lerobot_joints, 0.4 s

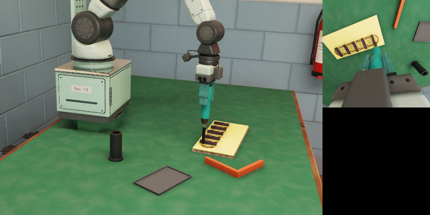R joints 6 35 -5 114 6 30 0, 434 -107 175, 1 0 -100, -26 -97 0, 34. Camera 577 -1385 552, -21 93 -31, 97 24 4
{"j1.pos": 6.0, "j2.pos": 35.2, "j3.pos": -5.1, "j4.pos": 114.2, "j5.pos": 5.8, "j6.pos": 30.3, "j7.pos": 0.0, "grip.pos": 36}

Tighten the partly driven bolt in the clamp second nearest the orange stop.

{"j1.pos": 14.6, "j2.pos": 35.8, "j3.pos": 0.2, "j4.pos": 113.5, "j5.pos": 9.5, "j6.pos": 31.2, "j7.pos": -7.5, "grip.pos": 0}
